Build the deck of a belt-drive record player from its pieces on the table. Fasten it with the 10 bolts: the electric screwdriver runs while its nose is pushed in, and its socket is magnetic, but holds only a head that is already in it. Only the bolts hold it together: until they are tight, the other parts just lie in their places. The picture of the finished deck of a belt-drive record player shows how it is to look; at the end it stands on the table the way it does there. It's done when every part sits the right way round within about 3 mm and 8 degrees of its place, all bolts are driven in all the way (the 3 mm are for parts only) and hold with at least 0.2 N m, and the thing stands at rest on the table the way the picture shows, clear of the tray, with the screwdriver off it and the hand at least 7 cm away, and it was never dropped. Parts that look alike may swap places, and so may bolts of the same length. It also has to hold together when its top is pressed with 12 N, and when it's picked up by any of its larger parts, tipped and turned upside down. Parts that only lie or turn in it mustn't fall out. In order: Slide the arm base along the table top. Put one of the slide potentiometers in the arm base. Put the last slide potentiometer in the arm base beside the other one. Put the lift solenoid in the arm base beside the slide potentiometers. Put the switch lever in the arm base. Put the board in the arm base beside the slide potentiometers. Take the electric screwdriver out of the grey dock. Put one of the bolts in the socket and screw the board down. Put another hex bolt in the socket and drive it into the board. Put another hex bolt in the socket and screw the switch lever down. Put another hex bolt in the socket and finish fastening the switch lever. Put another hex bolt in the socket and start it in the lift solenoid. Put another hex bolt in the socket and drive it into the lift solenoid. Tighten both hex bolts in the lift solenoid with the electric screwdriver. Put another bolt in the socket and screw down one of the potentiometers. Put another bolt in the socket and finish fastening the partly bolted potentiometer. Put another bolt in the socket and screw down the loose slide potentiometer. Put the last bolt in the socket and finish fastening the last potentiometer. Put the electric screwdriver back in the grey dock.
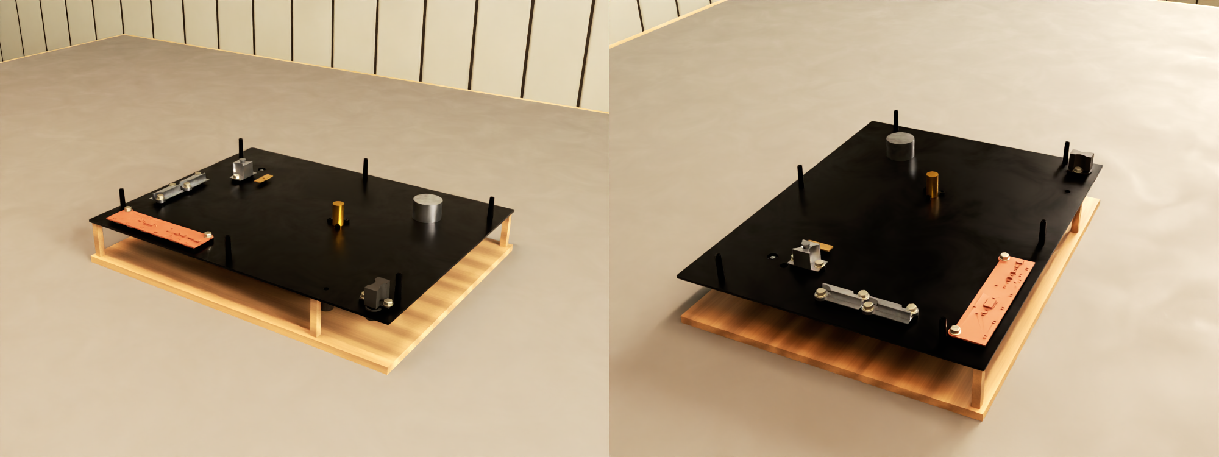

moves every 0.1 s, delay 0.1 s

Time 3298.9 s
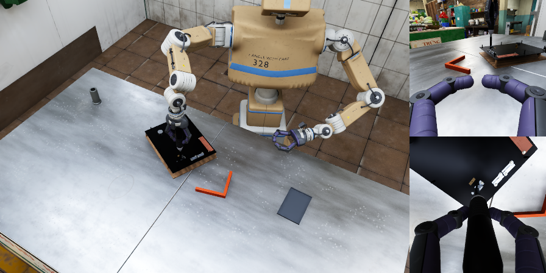C548 R475773491502600497591497458022t500482645i500521646e473691545 L577788498403503475475500597009t500513630i500487631e690764545

R501499501500519500500
R501499501500516500500i500459476
R501499502500511500500
R501499502500500500500
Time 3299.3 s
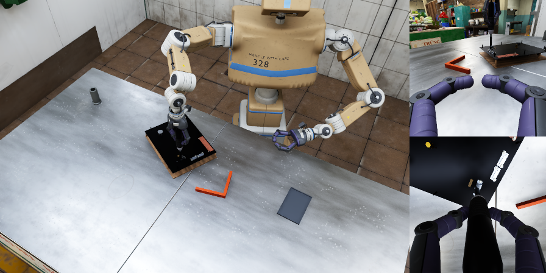C548 R475773490501600497577497437022t500482645i500521646e473693544 L577788498403503475475500597009t500513630i500487631e689764545

R500499502500489500500
R500499501500485500500
R501499501500485500500
R501499502499490500500
